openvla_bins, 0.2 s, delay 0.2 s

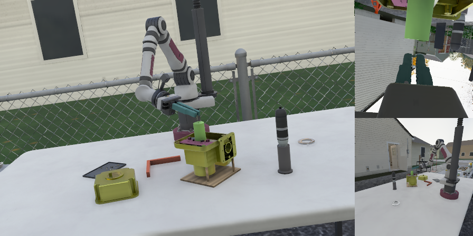R 57 -16 1233, 73 32 -60, 68 -24 70, 6. Camera 1258, -14 -96 -23

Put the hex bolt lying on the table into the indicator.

128 128 128 128 128 128 0
